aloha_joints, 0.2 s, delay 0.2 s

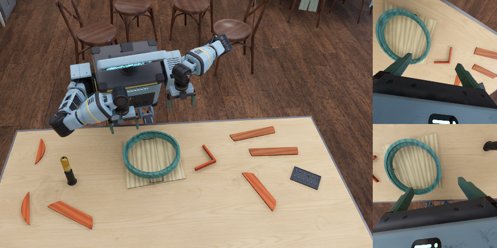R joints 125 23 -64 108 -76 115 -91, 425 -84 294, 0 0 -100, 0 -100 0, 110. L joints 3 134 57 120 133 -86 60, 376 214 334, 0 0 -100, 0 100 0, 110. Torso joints 355. Base. Camera 1591 -150 1495, -67 22 -71, 28 96 3
[0.060, 2.347, 0.999, 2.092, 2.322, -1.506, 1.053, 1.00, 2.189, 0.403, -1.113, 1.877, -1.332, 2.010, -1.596, 1.00, 0.355, 0.000, 0.000, 0.000]

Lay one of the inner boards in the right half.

[0.067, 2.342, 1.001, 2.101, 2.324, -1.508, 1.058, 1.00, 2.193, 0.403, -1.111, 1.886, -1.327, 2.010, -1.585, 1.00, 0.355, 0.044, -0.010, 0.062]
